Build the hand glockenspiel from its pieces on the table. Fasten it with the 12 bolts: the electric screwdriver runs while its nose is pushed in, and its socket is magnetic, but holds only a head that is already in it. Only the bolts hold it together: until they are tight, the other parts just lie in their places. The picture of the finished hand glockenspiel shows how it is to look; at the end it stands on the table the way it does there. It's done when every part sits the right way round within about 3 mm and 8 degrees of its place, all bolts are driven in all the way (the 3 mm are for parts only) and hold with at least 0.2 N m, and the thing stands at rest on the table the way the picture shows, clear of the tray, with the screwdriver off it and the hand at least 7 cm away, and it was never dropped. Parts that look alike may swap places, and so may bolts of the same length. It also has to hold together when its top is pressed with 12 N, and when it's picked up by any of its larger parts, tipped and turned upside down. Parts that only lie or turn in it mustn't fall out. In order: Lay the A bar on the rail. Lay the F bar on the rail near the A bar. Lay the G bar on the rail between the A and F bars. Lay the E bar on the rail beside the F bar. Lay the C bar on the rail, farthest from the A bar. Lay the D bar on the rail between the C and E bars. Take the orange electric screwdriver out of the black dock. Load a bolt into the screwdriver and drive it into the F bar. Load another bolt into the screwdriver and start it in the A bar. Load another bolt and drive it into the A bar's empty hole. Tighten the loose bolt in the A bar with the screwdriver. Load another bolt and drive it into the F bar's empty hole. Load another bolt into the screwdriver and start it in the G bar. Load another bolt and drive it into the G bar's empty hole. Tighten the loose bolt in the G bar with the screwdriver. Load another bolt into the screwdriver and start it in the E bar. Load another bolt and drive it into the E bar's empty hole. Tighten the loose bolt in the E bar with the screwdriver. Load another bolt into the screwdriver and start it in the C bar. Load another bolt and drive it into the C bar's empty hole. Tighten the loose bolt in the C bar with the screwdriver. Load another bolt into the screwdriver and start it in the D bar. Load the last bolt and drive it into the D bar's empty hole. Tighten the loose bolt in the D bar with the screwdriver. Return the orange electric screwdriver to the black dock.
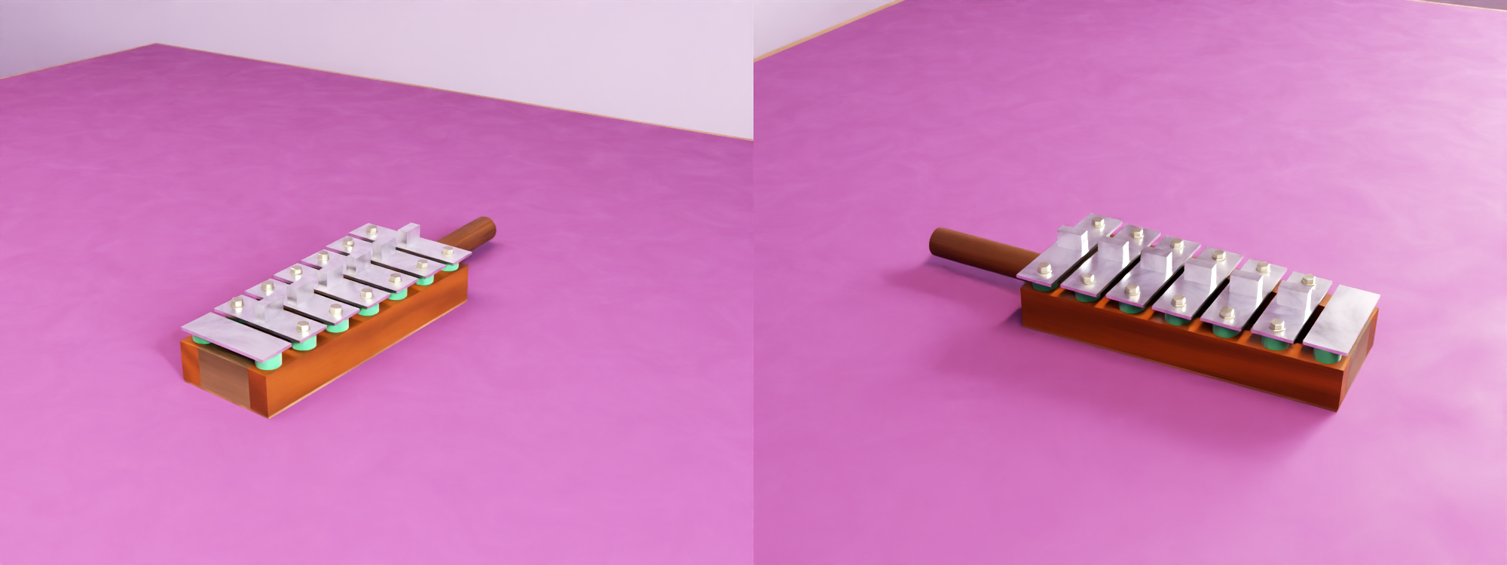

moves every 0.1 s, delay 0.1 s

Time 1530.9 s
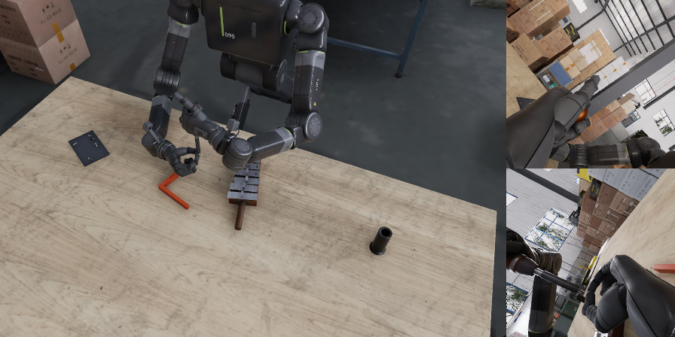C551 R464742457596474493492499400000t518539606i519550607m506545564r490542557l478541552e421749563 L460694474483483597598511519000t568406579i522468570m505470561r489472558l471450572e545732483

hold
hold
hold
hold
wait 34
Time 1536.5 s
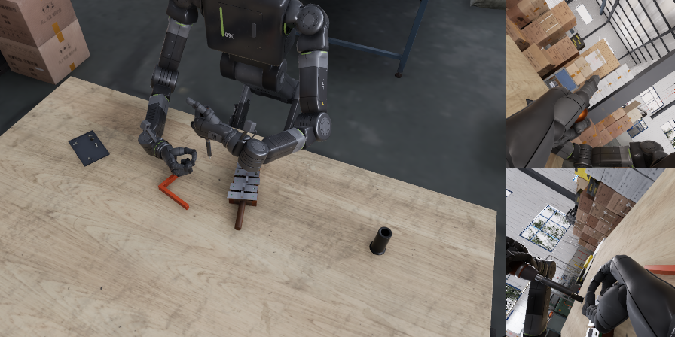C551 R461746459598484491491501400000t518539606i519550607m506545564r490542557l478541552e416748567 L471698470469483594594510533000t568406579i522468570m505470561r489472558l471450572e559737489

R516501513504503518500 L532536492501485501500
R518501513504503520500 L527535494501487500500
R517500512504503518500 L519528497501491500500
R515500510504503516500e461470494 L510521499500495500500
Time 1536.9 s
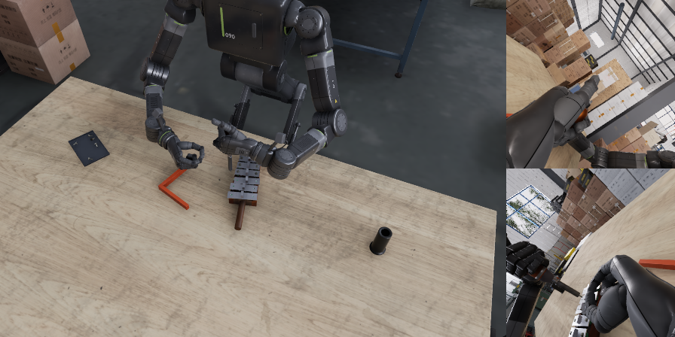C551 R469748464598513486486504401000t518539606i519550607m506545564r490542557l478541552e403742570 L483714466450480584585510552000t568406579i522468570m505470561r489472558l471450572e571743500

R513500510503502515500 L504514501
R513499510503502514500e482483493 L502508501499499500500
R515499509503502514500 L501505501
R516500508504502515500 L501502501
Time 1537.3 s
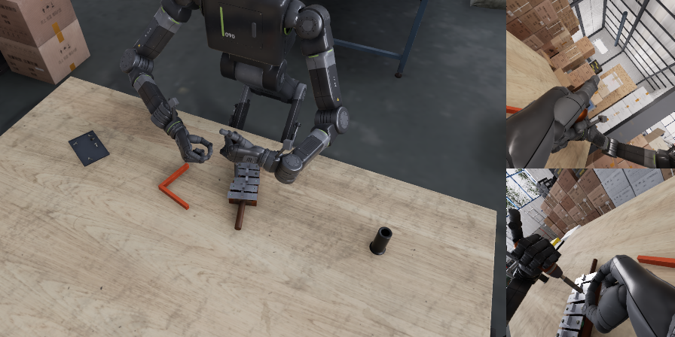C551 R474749468594531485482505402000t518539606i519550607m506545564r490542557l478541552e395736568 L484718466448480583583510554000t568406579i522468570m505470561r489472558l471450572e572744503

R516500508504503517500
R517502509504504518500
R519502509504504519500
R520503508505503520500
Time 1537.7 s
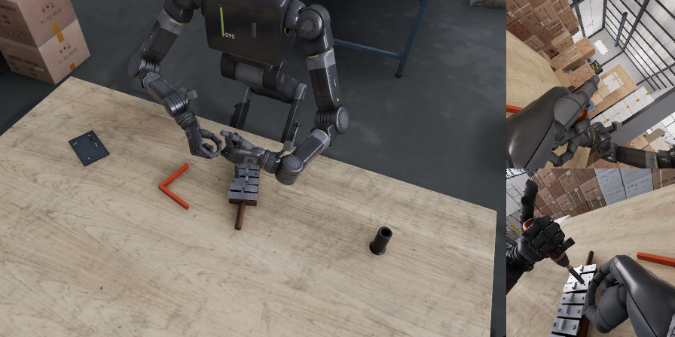C551 R480751471584552483477506403000t518539606i519550607m506545564r490542557l478541552e404742567 L484719466448480583583510554000t568406579i522468570m505470561r489472558l471450572e572744503

R521504507505503520500
R521505507504503520500
R521505507504503520500
R522505507505503520500
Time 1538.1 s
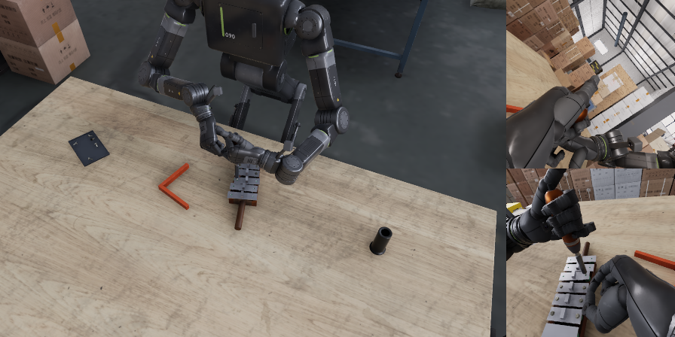C551 R488754474565574484471505404000t518539606i519550607m506545564r490542557l478541552e414744558 L484719466448480583583510554000t568406579i522468570m505470561r489472558l471450572e572744503

R522505508505503519500
R522505508504503519500
R521505507504503519500e531495472
R520506505504503518500
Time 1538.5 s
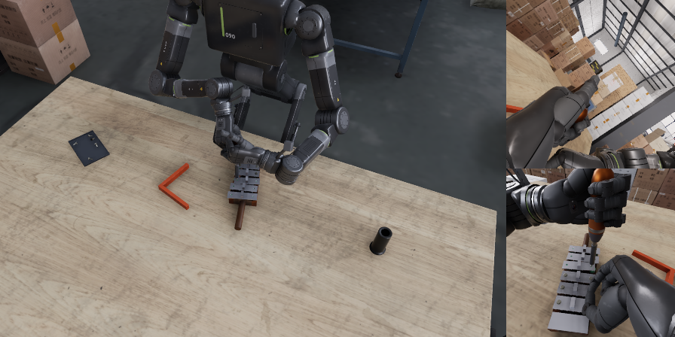C551 R496757476542590487466502406000t518539606i519550607m506545564r490542557l478541552e426744547 L484719466448480583583510554000t568406579i522468570m505470561r489472558l471450572e572744503

R515508503503502514500
R511510501503501510500
R506509500
R502507499
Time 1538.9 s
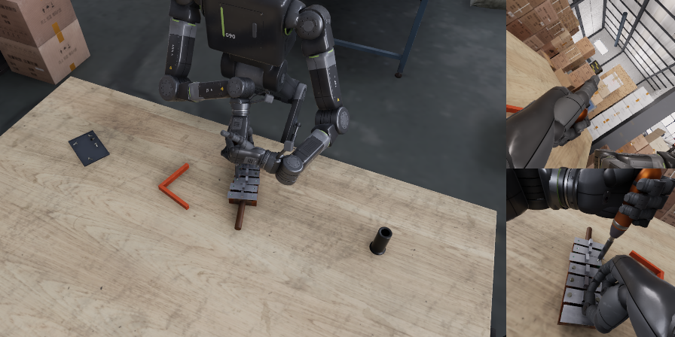C551 R502761477525596490463500407000t518539606i519550607m506545564r490542557l478541552e434743542 L484719466448480583583510554000t568406579i522468570m505470561r489472558l471450572e572744503

R500503499500500500500
R499501500
hold
hold
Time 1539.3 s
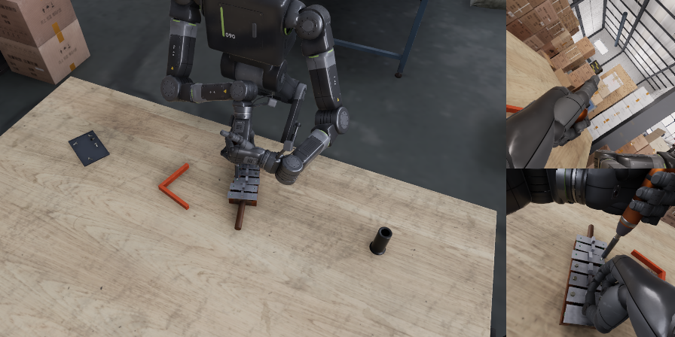C551 R502762477525596491463500407000t518539606i519550607m506545564r490542557l478541552e435743542 L484719466448480583583510554000t568406579i522468570m505470561r489472558l471450572e572744503

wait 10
R500499501
hold
hold
hold
hold
hold
hold
hold
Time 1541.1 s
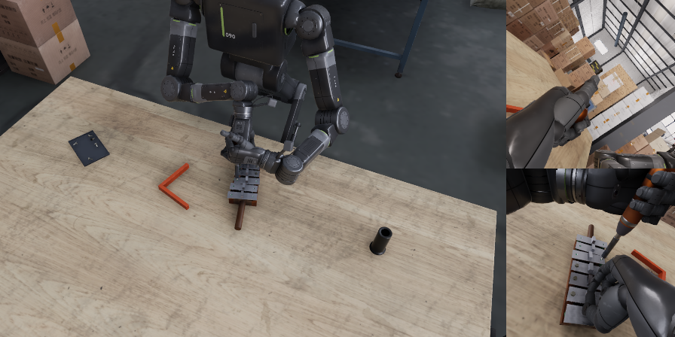C551 R502762477525596491463500407000t518539606i519550607m506545564r490542557l478541552e435743542 L484719466448480583583510554000t568406579i522468570m505470561r489472558l471450572e572744503

hold
hold
hold
hold
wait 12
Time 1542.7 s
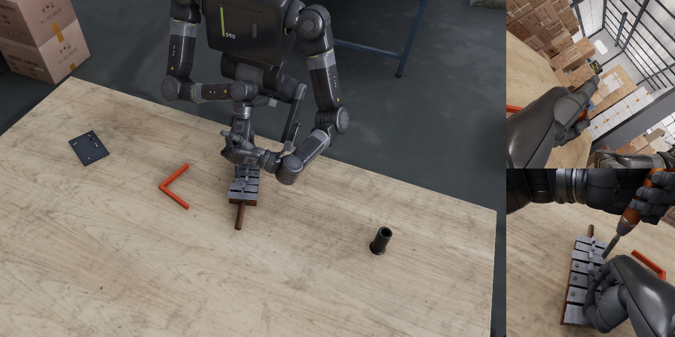C551 R502762477525596491463500407000t518539606i519550607m506545564r490542557l478541552e435743542 L484719466448480583583510554000t568406579i522468570m505470561r489472558l471450572e572744503

hold
hold
hold
hold
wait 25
